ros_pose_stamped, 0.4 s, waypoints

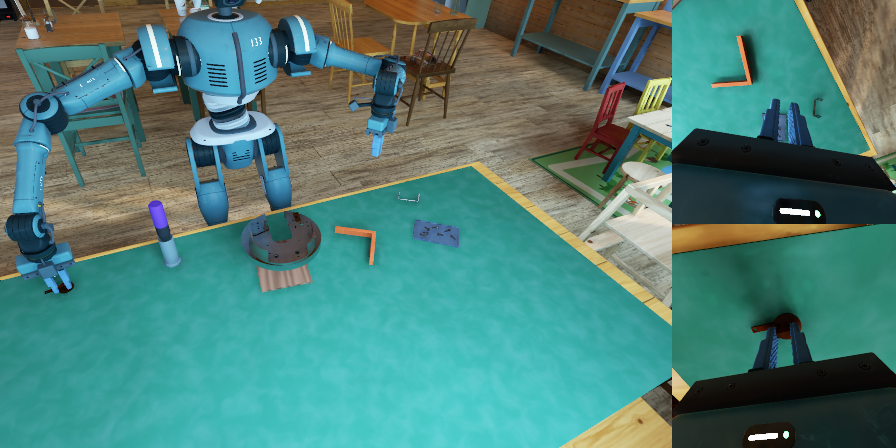R 409 -592 16, 0 -1 -100, -12 99 -1, 19. L 429 326 252, 0 0 -100, -64 77 0, 13. Base. Camera 1316 -269 876, -66 35 -66, 43 90 6
right_pose: {position: {x: 0.4090, y: -0.5918, z: 0.0163}, orientation: {x: 0.059, y: -0.998, z: 0.003, w: 0.001}}
right_gripper: {position: 0.0186}
left_pose: {position: {x: 0.4289, y: 0.3263, z: 0.2517}, orientation: {x: -0.342, y: 0.940, z: -0.002, w: 0.000}}
left_gripper: {position: 0.0134}
base: {forward: 0.0000, left: 0.0000, turn_left: 0.000}

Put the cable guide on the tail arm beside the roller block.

right_pose: {position: {x: 0.4100, y: -0.5923, z: 0.0177}, orientation: {x: 0.060, y: -0.998, z: 0.003, w: 0.001}}
right_gripper: {position: 0.0002}
base: {forward: 0.0000, left: 0.0001, turn_left: 0.000}
